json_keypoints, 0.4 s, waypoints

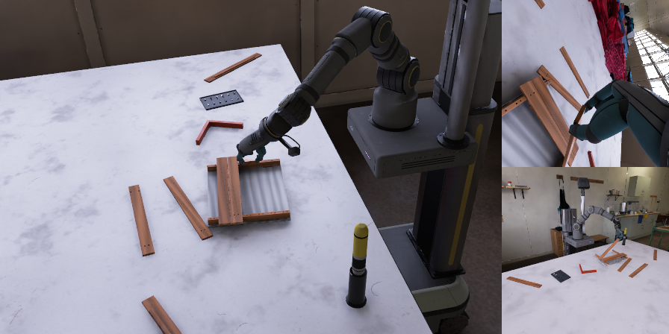R 540 215 951, 1 -40 -92, 100 -2 2, 12, tips 13 22 104, 13 56 105, 6 38 52. Base. Camera 678 1388 1802, -9 -80 -59, -98 16 -6
{"arm": {"points": [539.3, 262.3, 1060.7, 523.9, 214.9, 950.4, 556.3, 214.4, 950.9], "thumb": [13.1, 21.6, 104.1], "index": [12.5, 55.5, 105.4], "middle": [5.6, 37.6, 52.3]}, "base": [0.0, 0.0, 0.000]}

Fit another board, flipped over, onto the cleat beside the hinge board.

{"arm": {"points": [542.1, 301.1, 960.6, 532.6, 255.5, 849.5, 553.0, 255.3, 849.7], "thumb": [13.6, 28.9, 102.3], "index": [13.7, 47.9, 103.7], "middle": [5.6, 37.7, 53.1]}, "base": [-0.1, 0.2, 0.000]}
